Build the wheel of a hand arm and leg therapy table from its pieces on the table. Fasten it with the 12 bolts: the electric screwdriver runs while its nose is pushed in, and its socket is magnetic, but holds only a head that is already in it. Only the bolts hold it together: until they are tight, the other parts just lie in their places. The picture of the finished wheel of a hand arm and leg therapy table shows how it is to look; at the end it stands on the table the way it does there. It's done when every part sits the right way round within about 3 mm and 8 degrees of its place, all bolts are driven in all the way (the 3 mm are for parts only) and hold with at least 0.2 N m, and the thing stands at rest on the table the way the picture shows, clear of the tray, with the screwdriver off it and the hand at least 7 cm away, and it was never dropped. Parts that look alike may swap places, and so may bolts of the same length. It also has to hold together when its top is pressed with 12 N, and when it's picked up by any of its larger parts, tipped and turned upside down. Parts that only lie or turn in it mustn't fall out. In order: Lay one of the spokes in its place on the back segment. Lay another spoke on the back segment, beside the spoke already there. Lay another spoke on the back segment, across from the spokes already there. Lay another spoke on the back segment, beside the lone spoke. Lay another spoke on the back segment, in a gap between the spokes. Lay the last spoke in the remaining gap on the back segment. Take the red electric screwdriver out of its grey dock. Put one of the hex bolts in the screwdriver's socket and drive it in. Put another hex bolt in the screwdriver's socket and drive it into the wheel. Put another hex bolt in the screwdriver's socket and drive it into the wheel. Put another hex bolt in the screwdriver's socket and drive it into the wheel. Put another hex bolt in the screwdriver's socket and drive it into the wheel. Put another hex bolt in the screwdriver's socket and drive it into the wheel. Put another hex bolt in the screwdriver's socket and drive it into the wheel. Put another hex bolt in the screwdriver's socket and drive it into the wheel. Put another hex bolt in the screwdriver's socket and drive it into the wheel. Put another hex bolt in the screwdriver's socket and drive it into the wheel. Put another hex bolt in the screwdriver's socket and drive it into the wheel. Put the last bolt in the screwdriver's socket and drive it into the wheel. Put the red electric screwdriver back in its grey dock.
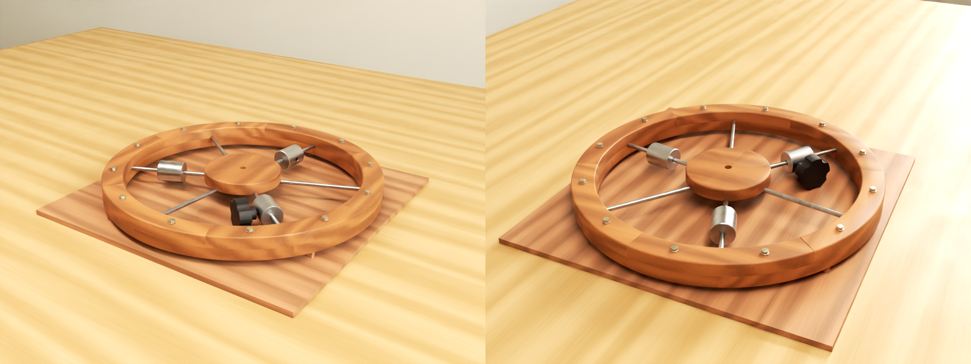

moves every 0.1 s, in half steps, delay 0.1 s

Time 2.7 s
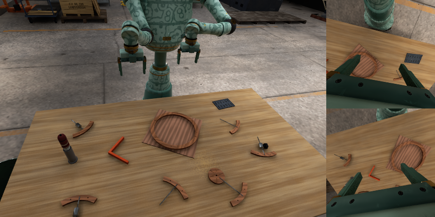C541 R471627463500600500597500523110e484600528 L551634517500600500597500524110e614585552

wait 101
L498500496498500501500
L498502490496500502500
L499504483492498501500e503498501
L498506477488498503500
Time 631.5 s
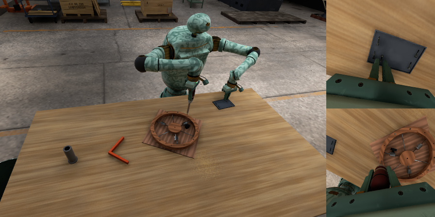C541 R559670472509600496449501414035e482622484 L642715529500600500409500458010e688639581

hold
hold
hold
hold
hold
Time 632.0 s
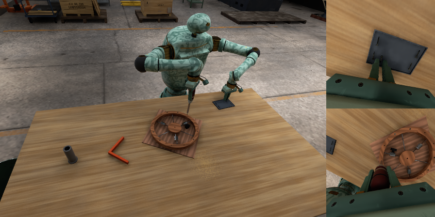C541 R558670472509600496449501414035e482622484 L642715529500600500409500458010e688639581

hold
hold
hold
hold
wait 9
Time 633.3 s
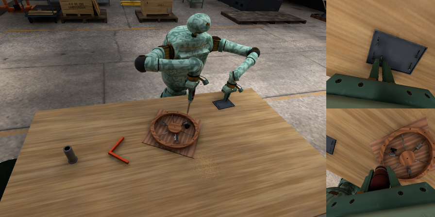C541 R558670472509600496449501414035e482622484 L642715529500600500409500458010e688639581

hold
hold
hold
hold
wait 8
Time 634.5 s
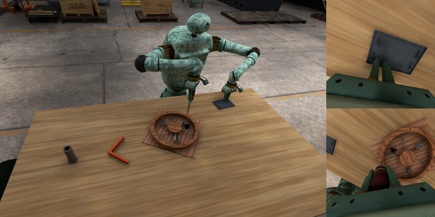C541 R558670472509600496449501414035e482622484 L642715529500600500409500458010e688639581

hold
hold
hold
hold
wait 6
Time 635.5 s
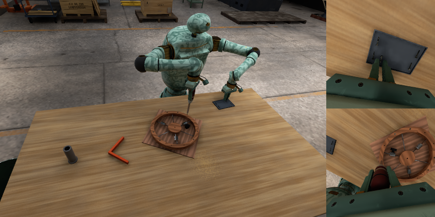C541 R558670472509600496449501414035e482622484 L642715529500600500409500458010e688639581

hold
hold
hold
hold
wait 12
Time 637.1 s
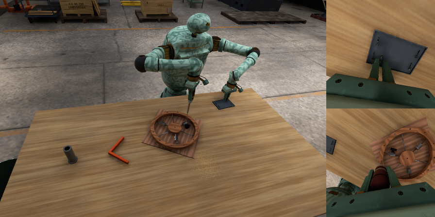C541 R558670472509600496449501414035e482622484 L642715529500600500409500458010e688639581

hold
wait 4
R504498498
R507500497
R505504498
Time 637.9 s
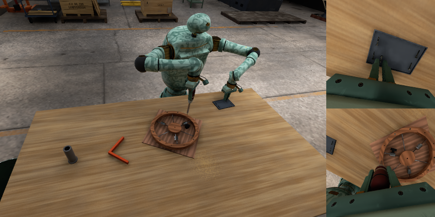C541 R559670472509600496449501414035e483622484 L642715529500600500409500458010e688639581

R504506498
R503504501
R503502501
R501500502
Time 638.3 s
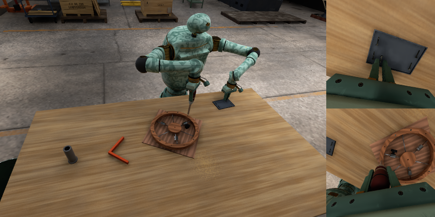C541 R560672471509600496449501414035e483623483 L642715529500600500409500458010e688639581

R496498502
R497498503
hold
R501500502
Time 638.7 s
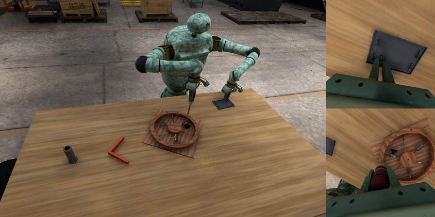C541 R560672472509600496449501414035e483623484 L642715529500600500409500458010e688639581

R500502500
hold
hold
hold
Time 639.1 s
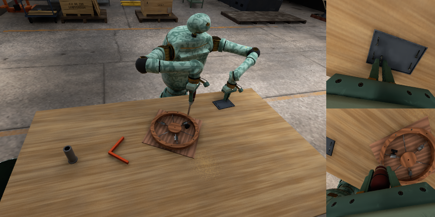C541 R560673471509600496449501414035e483623483 L642715529500600500409500458010e688639581

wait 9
R501502502 L498502501
R501508502 L498504501
R498512501 L498508501
R499514503 L498510501500498500500
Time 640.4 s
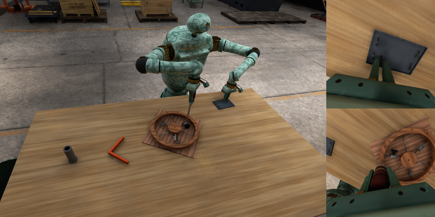C541 R560674471509600496449501414035e483624483 L642716529500600500409500458010e688639580

R499512503 L499508503
R499510503 L499506503
R502510499 L500506500
R504506498501502502500 L500504500500500500490
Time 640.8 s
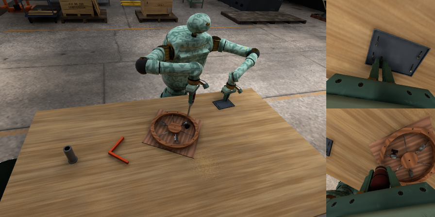C541 R560676472509599495449500414035e484625483 L641718529500600500409500458010e688641580

R503506501499502503500
R500506504496500500500
R497506503
R495504502498500496500
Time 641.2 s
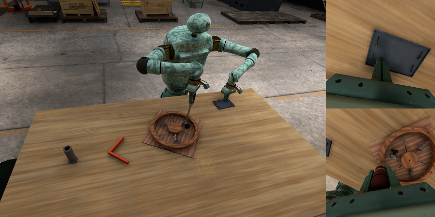C541 R560676472507600494449499414035e484624483 L642718529500600500409500458002e688641580

R494506501500500496500
R495506498502500495500
R498504496504500498500
R502504495504500500500
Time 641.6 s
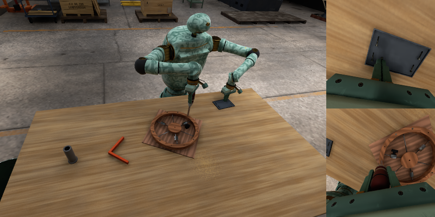C541 R559676472511599494449501414035e482625484 L642718529500600500409500458002e688641580

R505506496503500501500
R505506498503500503500
R504504500501500502500
R503504503498500501500
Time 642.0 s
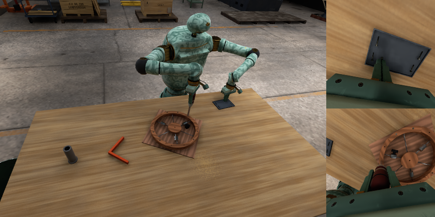C541 R560676471508600497449501414035e484625483 L642718529500600500409500458002e688641580

R500504504497500499500
R497506503498500496500
hold
hold
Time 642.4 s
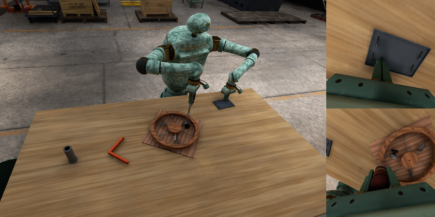C541 R560676472509600495449500414035e483625483 L642718529500600500409500458002e688641580

hold
hold
R500504500
hold
